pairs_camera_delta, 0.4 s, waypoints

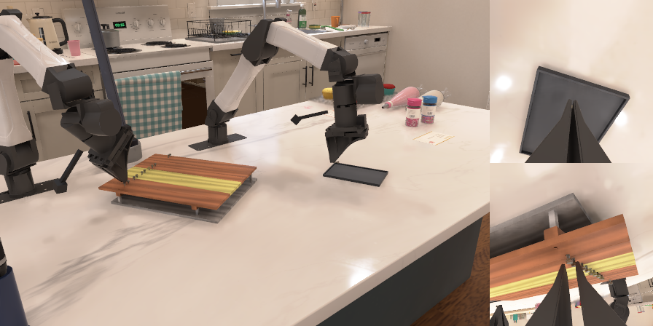R -291 36 982, 42 49 76, -79 -21 57, 10. L 235 -13 1119, 13 96 25, 42 -29 86, 2. Camera 1209, -3 -93 -37

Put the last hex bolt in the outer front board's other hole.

R: position x=+32 y=-28 z=-2 rotation rx=+3.7 ry=-0.5 rz=-1.2 grip=+4 | L: position x=-69 y=-18 z=-35 rotation rx=-14.2 ry=+17.0 rz=+6.7 grip=-2
